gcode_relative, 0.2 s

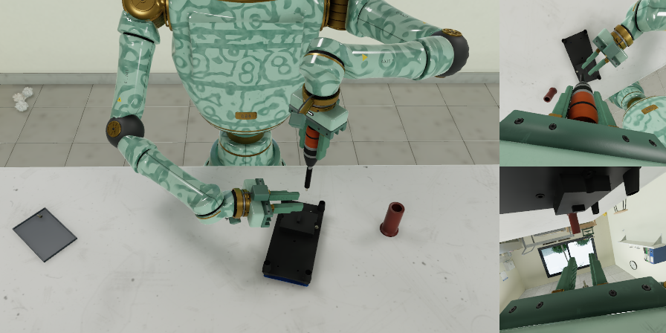R 443 115 901, -17 97 -18, -98 -17 0, 24. L 448 136 1084, 0 0 -100, -75 -66 0, 37. Base. Camera 1160 -12 1772, -69 2 -72, 2 100 1

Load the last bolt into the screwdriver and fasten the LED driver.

T1 G91 G1 X-0.1 Y-42.2 Z-2.6 A-5.7 B-0.4 C0.2 S23.6
T2 G91 G1 X25.0 Y-21.9 Z-15.9 A0.0 B0.0 C0.0 S0.0
